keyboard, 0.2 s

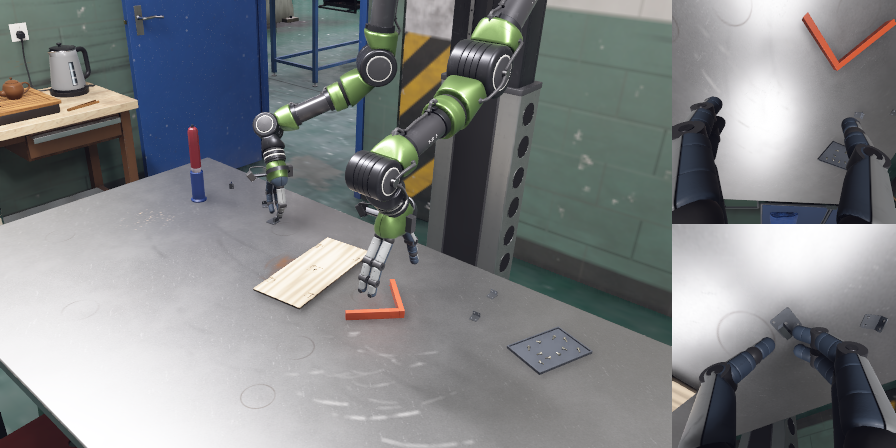R -154 800 1622, 0 100 0, -37 0 93, 19, tips 0 -19 145, 12 18 147, -12 18 147. L 118 641 1039, 0 100 0, 67 0 75, 126, tips 0 75 145, 12 -74 147, -12 -74 147. Base. Camera 836, 1 46 89, 100 -2 0

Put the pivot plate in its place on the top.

R> a2 f4
